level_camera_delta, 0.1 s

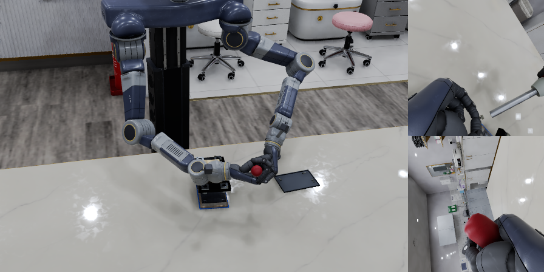R 229 884 1161, 76 -57 32, 62 48 -62, 0, tips 35 63 103, 20 36 71, 6 36 68, -9 32 63, -22 31 60. L 191 1049 1269, -84 26 -47, -53 -60 60, 0, tips 17 -40 106, 19 -52 108, 7 -45 63, -11 -43 56, -22 -42 51. Base. Camera 1149, 1 57 82, 100 -2 0

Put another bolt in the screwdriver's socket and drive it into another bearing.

R500499500500500500500t499502499i502510484m500509488r498511492l500509488 L500500500500500500501t502485491i504516486m500500500r500500500l500500500 B500500500
